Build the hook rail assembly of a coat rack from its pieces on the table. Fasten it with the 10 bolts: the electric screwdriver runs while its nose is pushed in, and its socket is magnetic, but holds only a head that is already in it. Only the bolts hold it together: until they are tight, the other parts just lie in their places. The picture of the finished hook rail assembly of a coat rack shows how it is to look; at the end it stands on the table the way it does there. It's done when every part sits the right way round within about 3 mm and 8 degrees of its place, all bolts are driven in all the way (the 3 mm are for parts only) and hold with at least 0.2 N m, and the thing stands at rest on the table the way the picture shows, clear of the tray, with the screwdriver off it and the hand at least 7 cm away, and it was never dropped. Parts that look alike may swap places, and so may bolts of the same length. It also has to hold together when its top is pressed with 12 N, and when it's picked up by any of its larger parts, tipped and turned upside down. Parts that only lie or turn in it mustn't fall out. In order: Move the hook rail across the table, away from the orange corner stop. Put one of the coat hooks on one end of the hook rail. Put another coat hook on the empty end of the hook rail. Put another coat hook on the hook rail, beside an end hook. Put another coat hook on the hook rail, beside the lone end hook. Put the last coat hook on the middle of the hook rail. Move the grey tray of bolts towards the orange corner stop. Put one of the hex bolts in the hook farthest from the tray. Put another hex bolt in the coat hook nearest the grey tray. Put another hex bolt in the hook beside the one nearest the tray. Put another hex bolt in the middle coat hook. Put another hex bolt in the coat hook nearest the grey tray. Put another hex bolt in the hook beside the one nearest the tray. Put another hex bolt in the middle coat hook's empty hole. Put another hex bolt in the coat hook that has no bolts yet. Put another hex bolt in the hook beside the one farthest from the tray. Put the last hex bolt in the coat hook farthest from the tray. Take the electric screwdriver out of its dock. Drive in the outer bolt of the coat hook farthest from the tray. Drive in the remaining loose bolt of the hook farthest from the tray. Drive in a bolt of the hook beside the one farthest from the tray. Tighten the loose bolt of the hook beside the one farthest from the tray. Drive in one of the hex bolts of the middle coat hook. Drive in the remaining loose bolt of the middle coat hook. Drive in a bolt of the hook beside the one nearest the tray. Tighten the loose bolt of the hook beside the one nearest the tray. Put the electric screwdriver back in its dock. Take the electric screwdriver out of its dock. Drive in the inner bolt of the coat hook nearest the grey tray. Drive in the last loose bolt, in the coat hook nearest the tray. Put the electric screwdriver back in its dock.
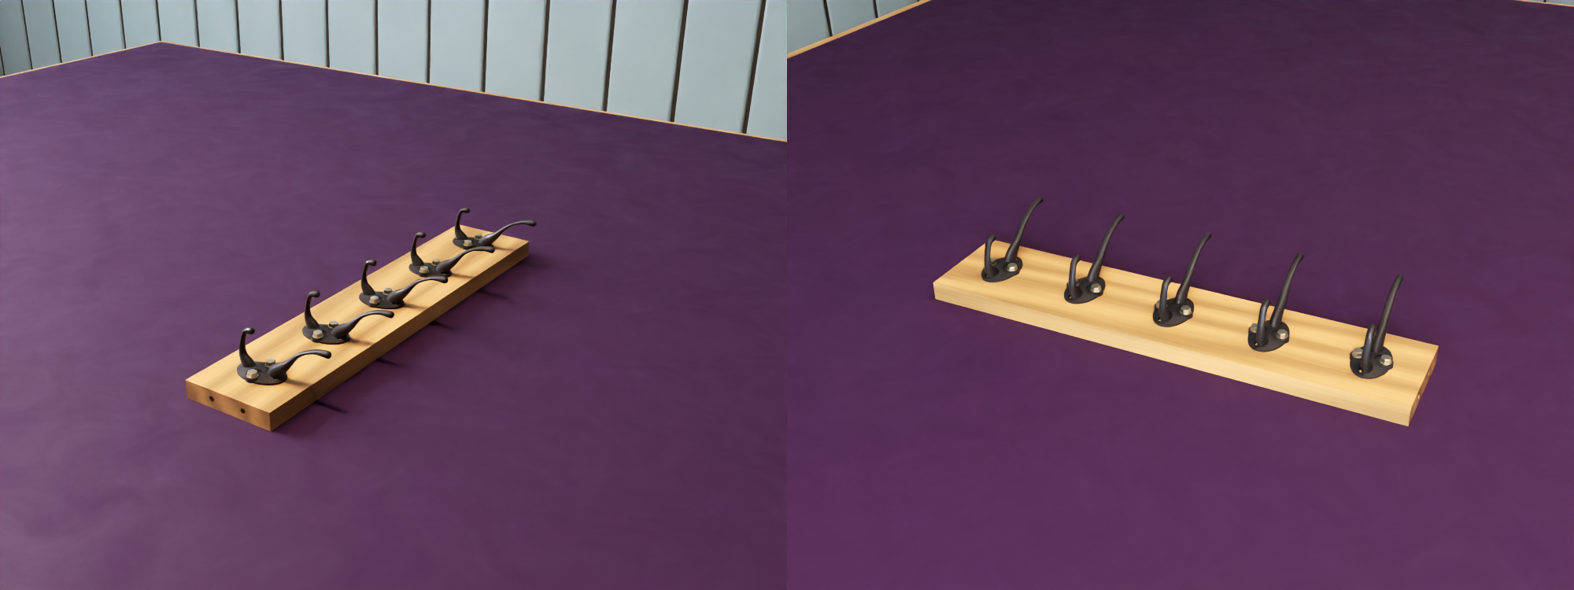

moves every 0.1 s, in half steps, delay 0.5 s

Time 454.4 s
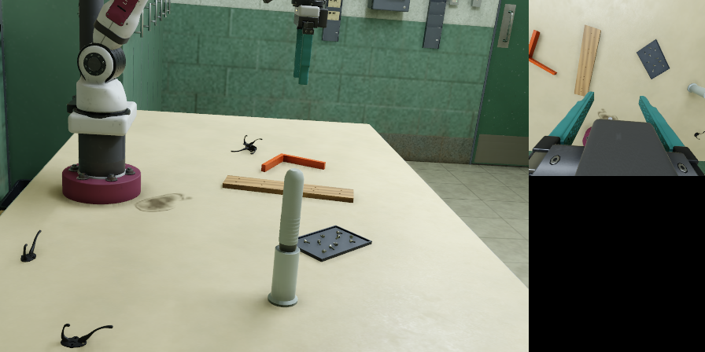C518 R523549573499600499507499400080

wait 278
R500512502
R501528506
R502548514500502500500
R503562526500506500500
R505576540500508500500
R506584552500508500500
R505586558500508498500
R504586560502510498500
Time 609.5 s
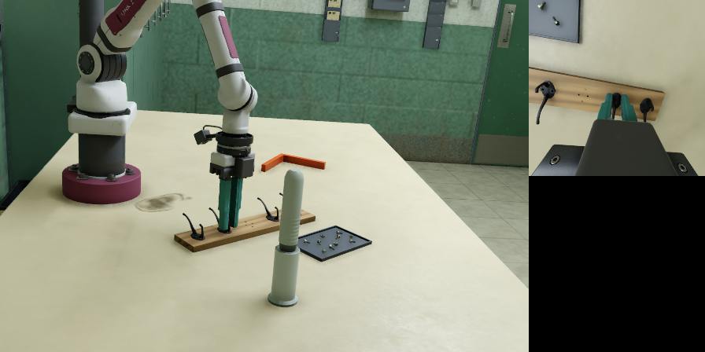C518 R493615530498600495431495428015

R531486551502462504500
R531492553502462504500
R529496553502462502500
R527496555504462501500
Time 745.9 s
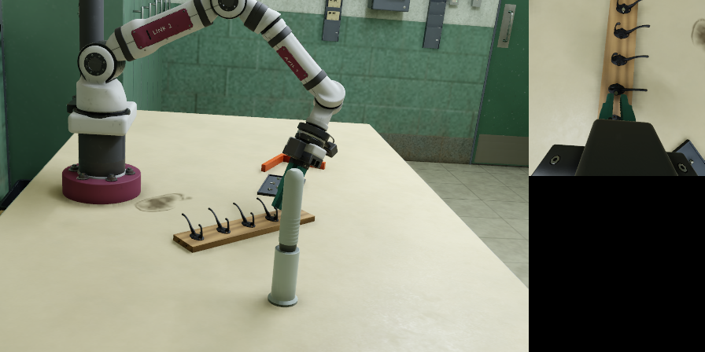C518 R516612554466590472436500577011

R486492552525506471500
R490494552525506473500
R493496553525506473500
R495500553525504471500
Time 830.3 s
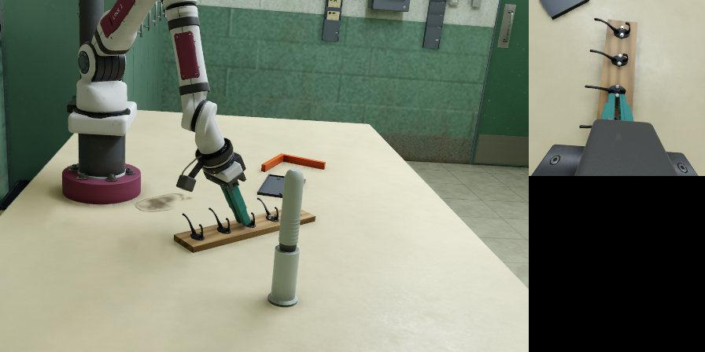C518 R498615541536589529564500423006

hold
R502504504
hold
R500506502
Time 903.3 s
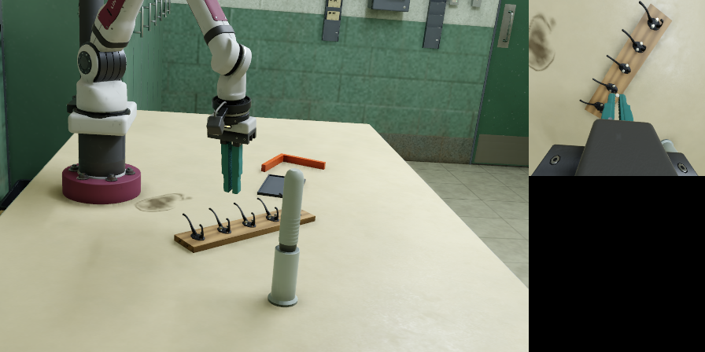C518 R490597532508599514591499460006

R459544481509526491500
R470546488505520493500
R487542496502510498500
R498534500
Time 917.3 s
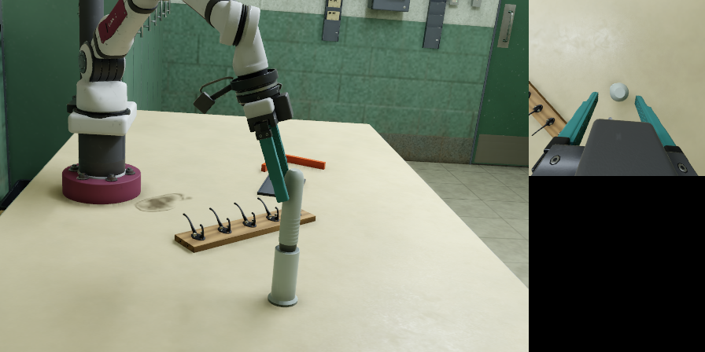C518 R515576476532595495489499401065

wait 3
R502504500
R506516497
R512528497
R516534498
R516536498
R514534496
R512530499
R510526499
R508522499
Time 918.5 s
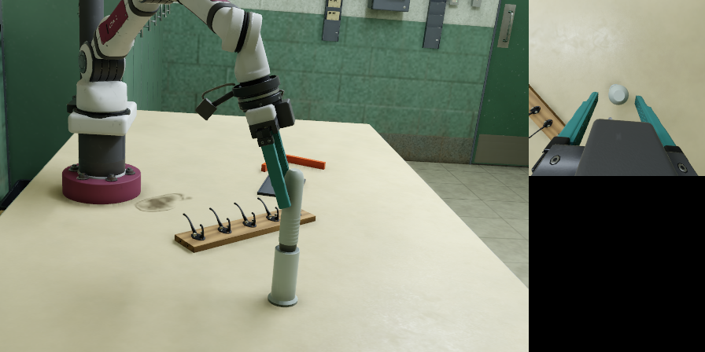C518 R516579475532595496489499401065

R508516499
R506512499
hold
hold
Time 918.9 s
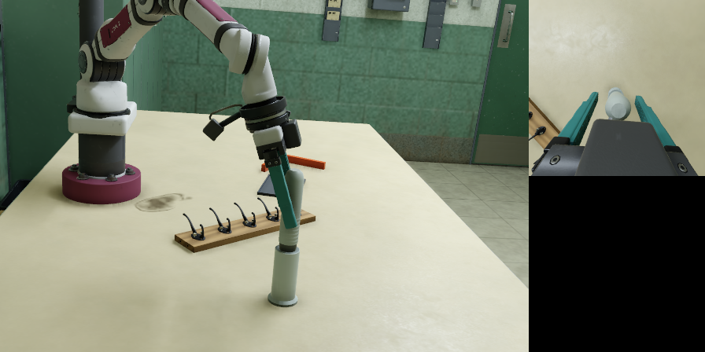C518 R519585475532595496489499401065

R500500498500500500460
R500500500500500500460
R500500500500500500460
R500498500500500500460
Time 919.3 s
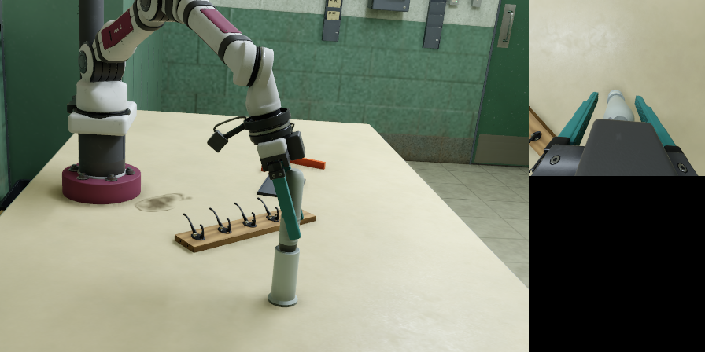C518 R520590475532595496489499401065

R500500500500500500461
hold
hold
hold
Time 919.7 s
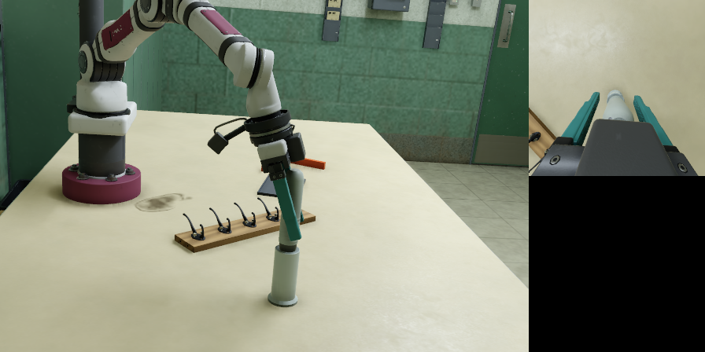C518 R521590475532595496489499401061

hold
hold
hold
hold
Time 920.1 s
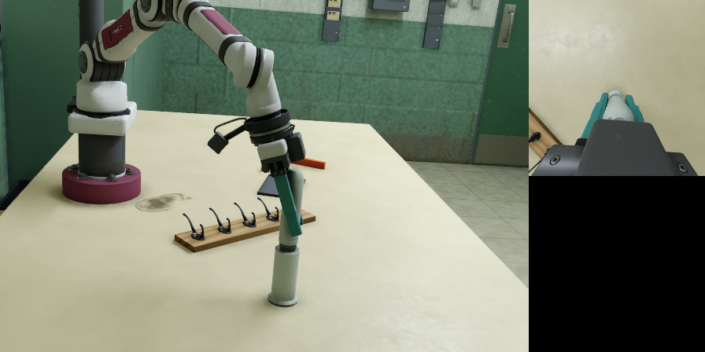C518 R521590475532595496489499401030

hold
hold
hold
hold
hold
hold
hold
R500500500
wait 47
R500488500
R500472500
R502448502
R502432502
R500418502
R500412500
R498422502
R495440507500502498500
R486458516500506498500
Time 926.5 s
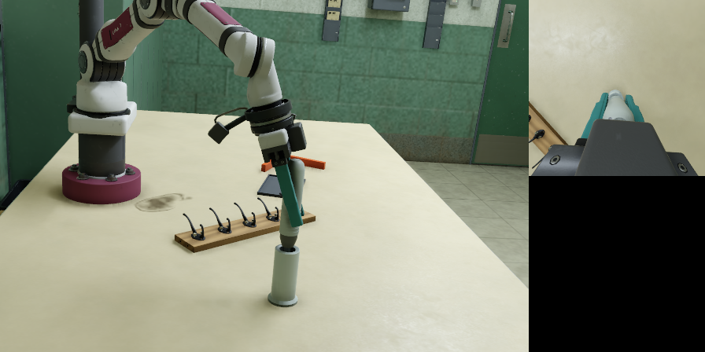C518 R521585475532595495489499401030

R473472528500510500500
R466484535500516502500
R461492539502518502500
R457500546502520502500
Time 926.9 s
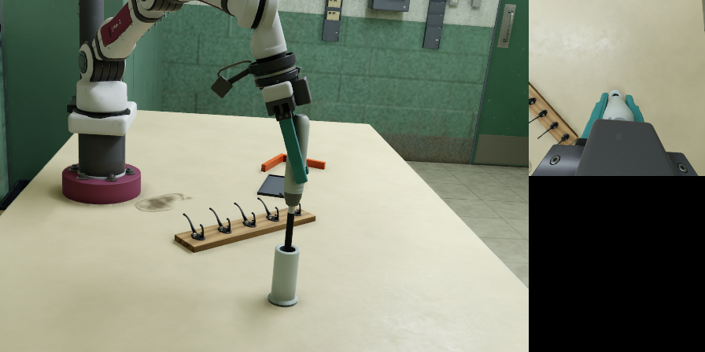C518 R520568475532595495489499401030

R452506550500522502500
R449510557500524502500
R447514561502524502500
R443520564502526502500
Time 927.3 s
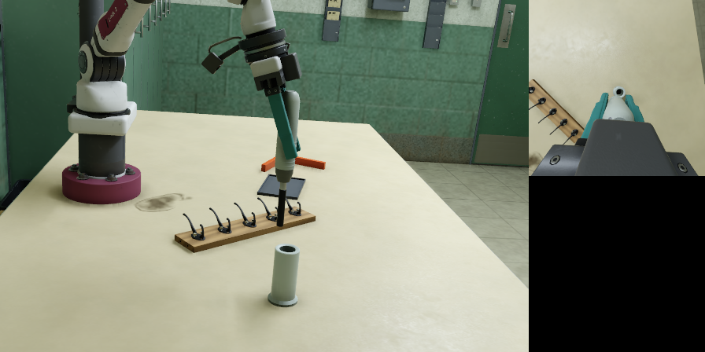C518 R516561480533594492481498402029

R440522568502528502500
R437526572502530502500
R435532573502530502500
R438538570502530502500
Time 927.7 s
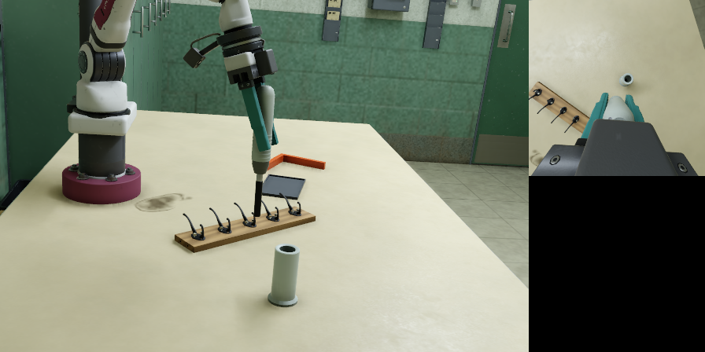C518 R506563490531594487466498406030

R442538566504530503500
R450540555504524503500
R461542541502518502500
R477542525
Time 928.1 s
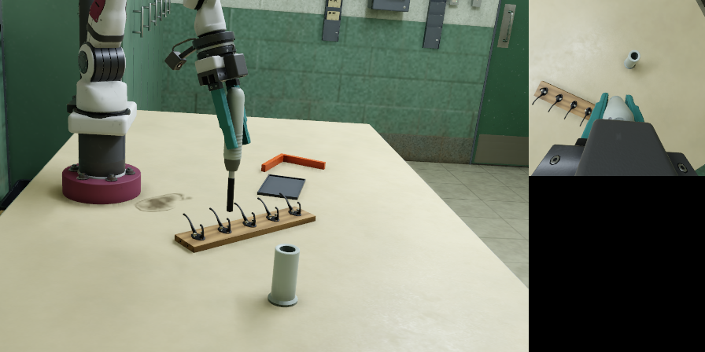C518 R496566502529594481450498413030

R489536511500504502500
R496526502
R500516500
R500508500
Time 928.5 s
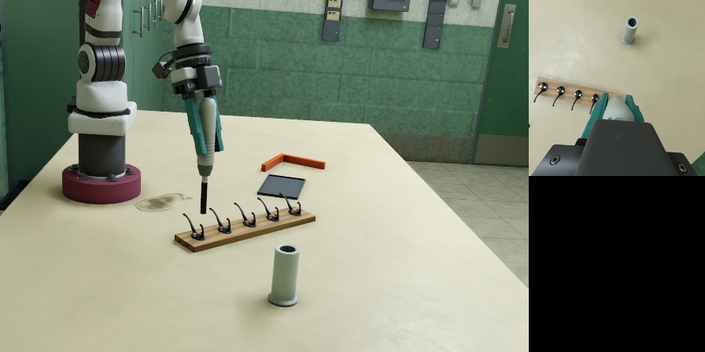C518 R482575517524594476431499427030

hold
hold
hold
hold
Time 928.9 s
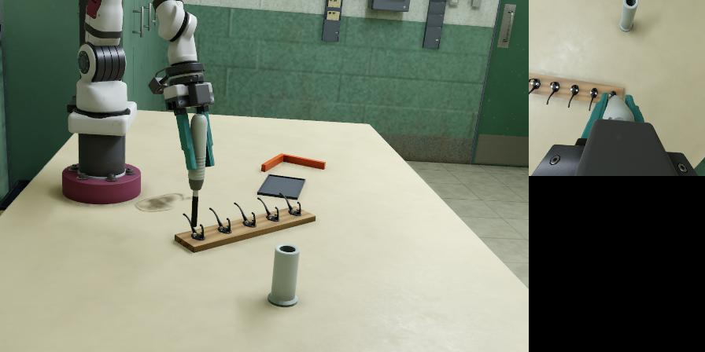C518 R479583520522594475428499431030

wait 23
R502500500
R502502498
R502504498
R502504498
R502506500
R500506500
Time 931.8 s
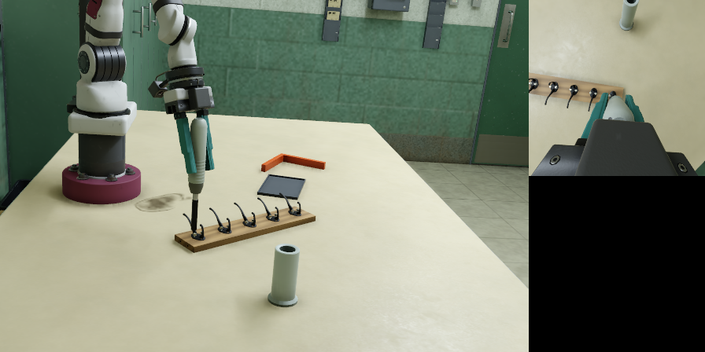C518 R479585520522594475428499431030

R500506500
R500506500
R500508500
R500508500
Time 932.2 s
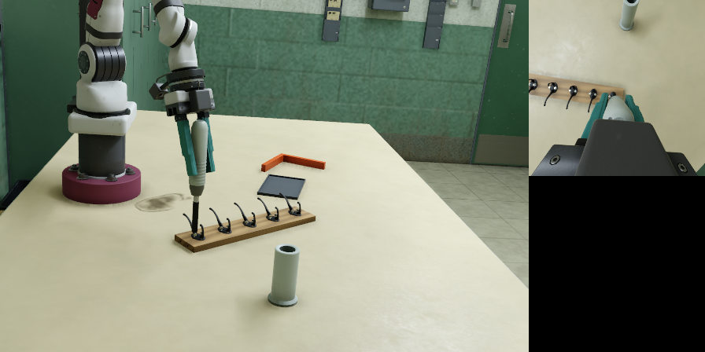C518 R480585519522594475428499431030

R500508500
R500508500
R500508500
R500508500
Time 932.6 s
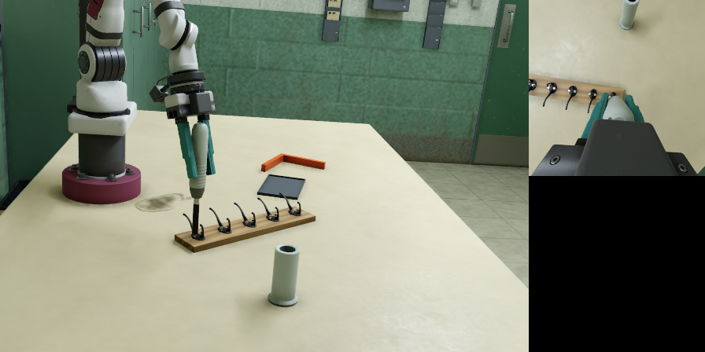C518 R480587519522594476428499431030

R500508500
R498510500
hold
hold
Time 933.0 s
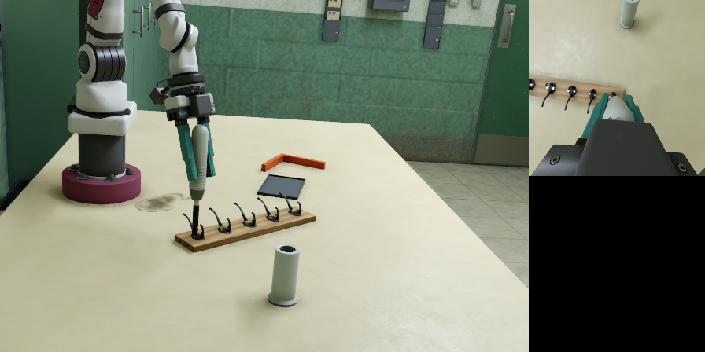C518 R480587519522594476428499430030

R500510500
hold
hold
hold
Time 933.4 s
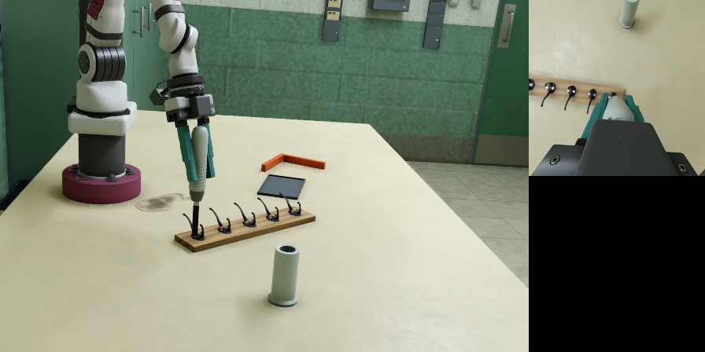C518 R480588519522594476428499430030

hold
hold
hold
hold
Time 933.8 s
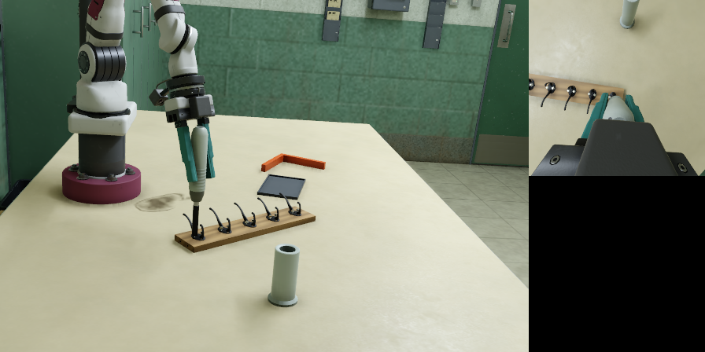C518 R480588519522594476428499430030

hold
hold
hold
hold
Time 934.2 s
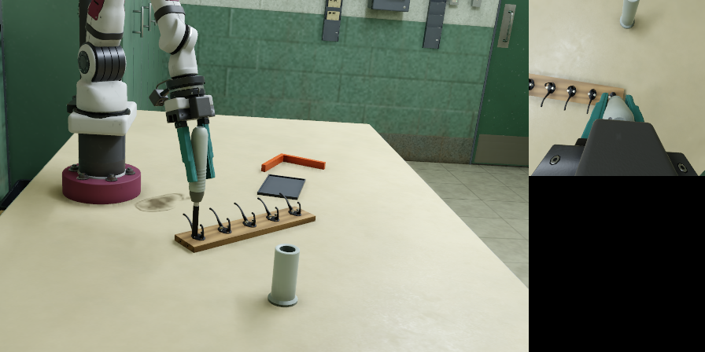C518 R480588519522594476428499430030

hold
hold
hold
hold
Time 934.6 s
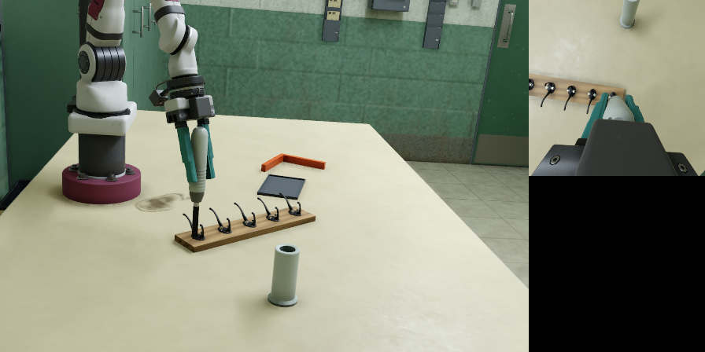C518 R480588519522594476428499430030

hold
hold
hold
hold
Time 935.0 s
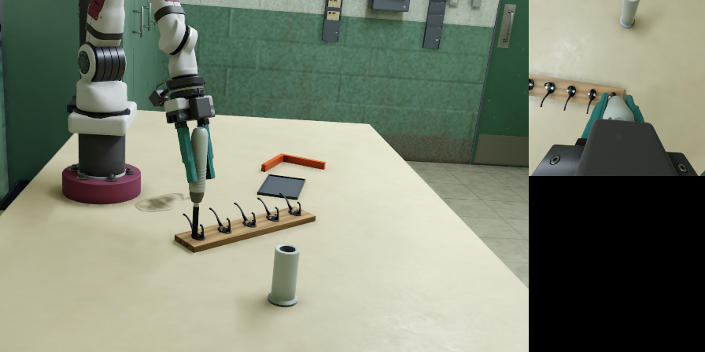C518 R480589519522594476428499430030

hold
hold
hold
hold
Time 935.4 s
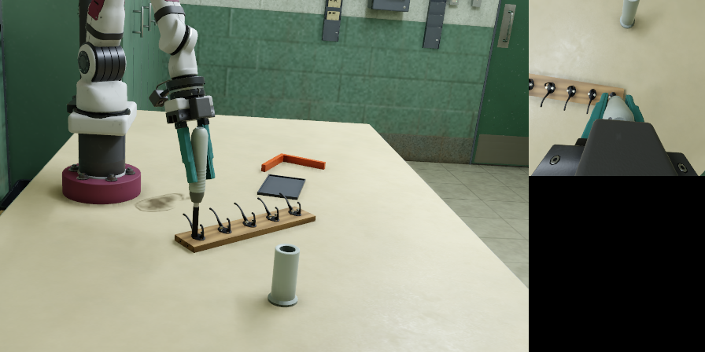C518 R480589519522594476428499430030

hold
hold
hold
hold
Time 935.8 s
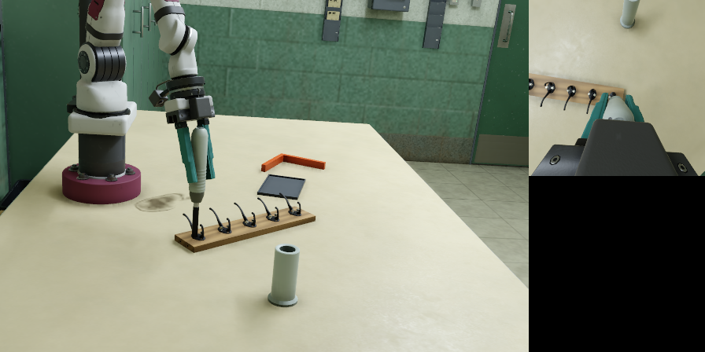C518 R480589519522594476428499430030

hold
hold
hold
hold
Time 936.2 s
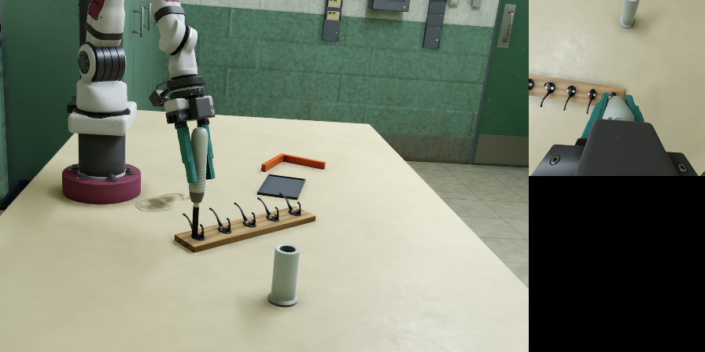C518 R480589519522594476428499430030

hold
hold
hold
hold
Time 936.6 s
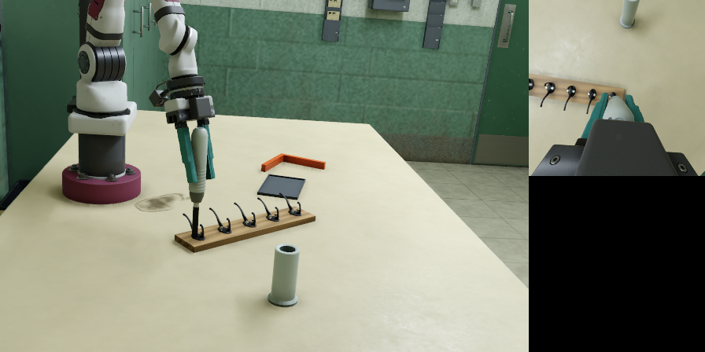C518 R480589519522594476428499430030

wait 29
R498502498502502498500
R493498495503502496500
R487496492507502493500
R480500486511502489500
R476504483514502486500
R475504481514502484500
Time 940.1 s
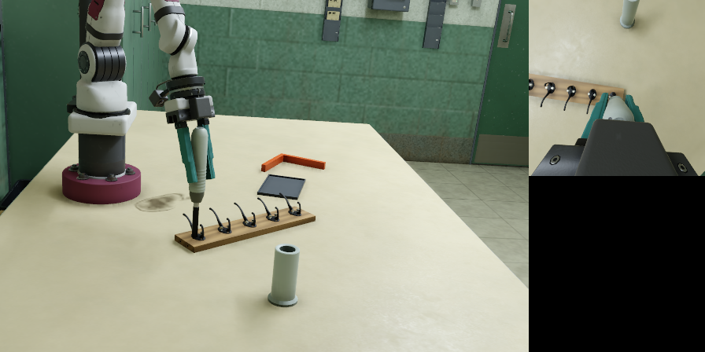C518 R480589519522594476428499430030

R476506483514500484500
R478506483514500484500
R480506484514500484500
R484506486512500484500
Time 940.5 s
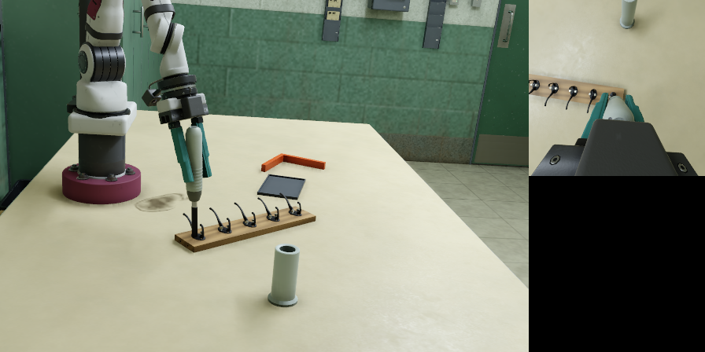C518 R478588518527594480428505431030

R487506490510500487500
R489504491509500489500
R493498495505500493500
R500490500502498498500
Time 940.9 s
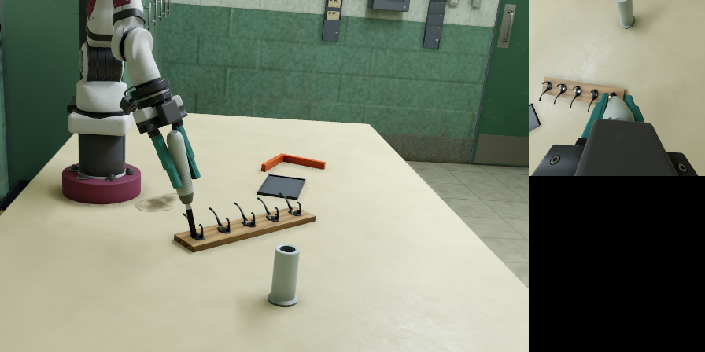C518 R473588514542591492430527434030

R507484507496498502500
R512482517491498509500
R517482526486498516500
R526484533482498520500
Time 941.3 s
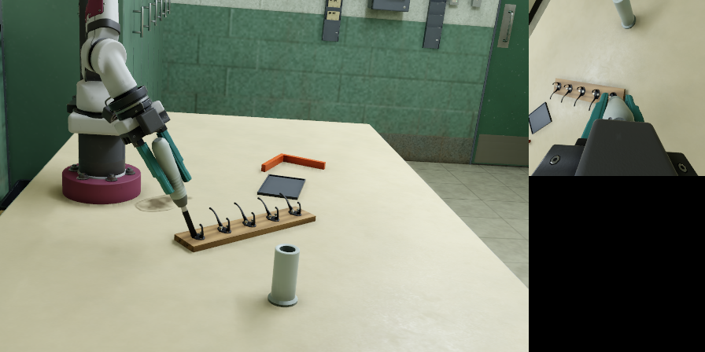C518 R470589511552586501434540436030

R531490536481498523500
R531490534481500525500
R530492527483502522500
R526494517484502520500
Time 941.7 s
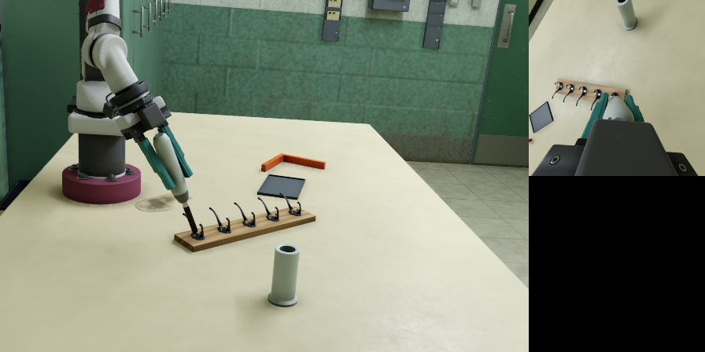C518 R471587513550587499434537435030

R521496509486502514500
R517496504491502507500
R510496501496502502500
R504498500
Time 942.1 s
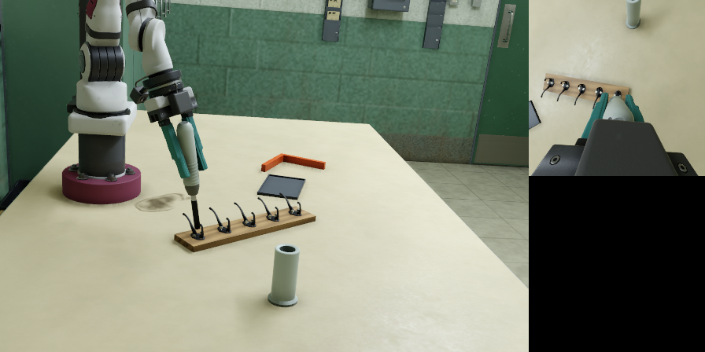C518 R476585519536592488430518431030

hold
hold
R500498500500500502500
hold
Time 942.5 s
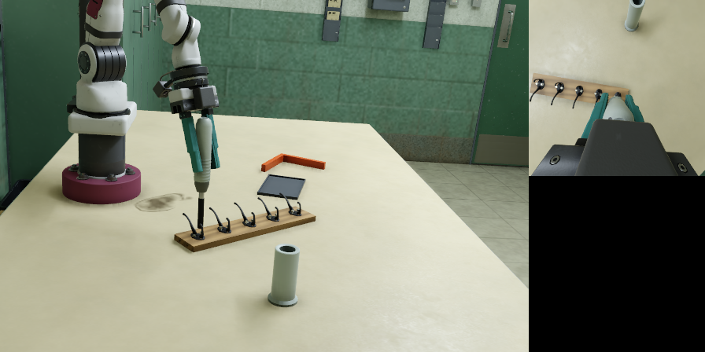C518 R482584522523594476428500430030

hold
hold
hold
hold
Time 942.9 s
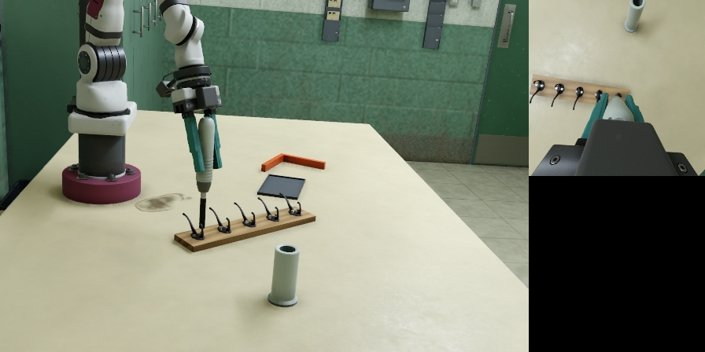C518 R483584522523594475428499431030

hold
hold
hold
hold
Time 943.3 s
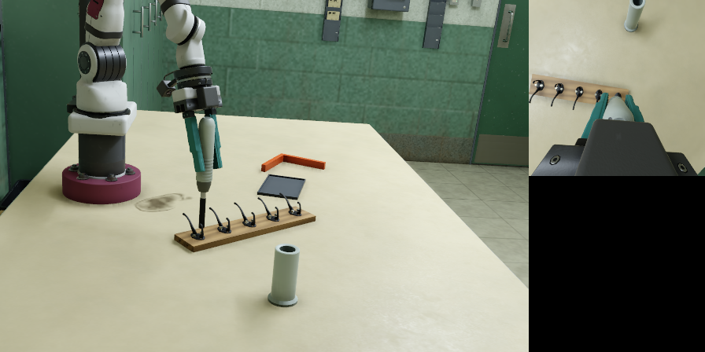C518 R483584522522594475428499431030

hold
hold
hold
hold
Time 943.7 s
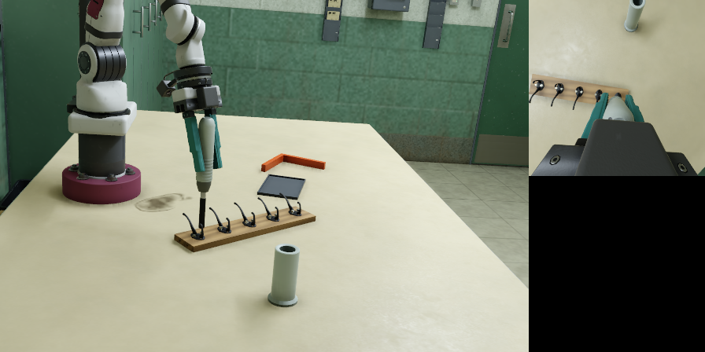C518 R483584522522594475428499431030

hold
hold
hold
hold
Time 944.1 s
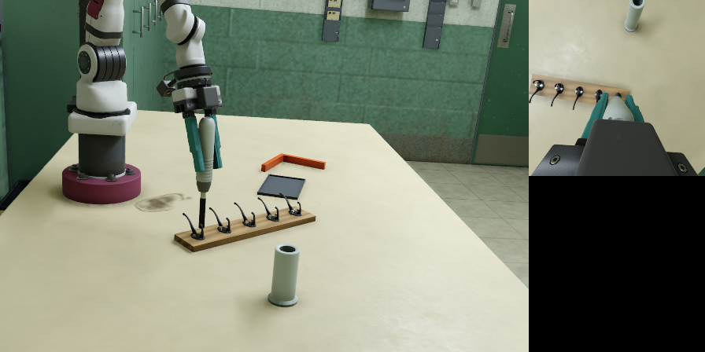C518 R483584522522594475428499431030

hold
hold
hold
hold
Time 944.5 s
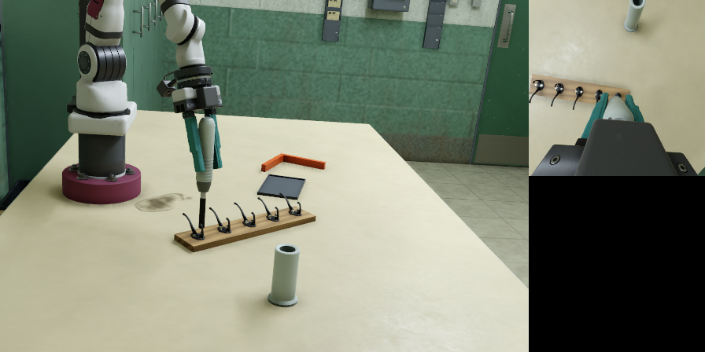C518 R483584522522594475428499431030

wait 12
R500500500
R502504500
R502506500
R500504500
R498504500
R500506500
R500506500
R500506500
R500506500
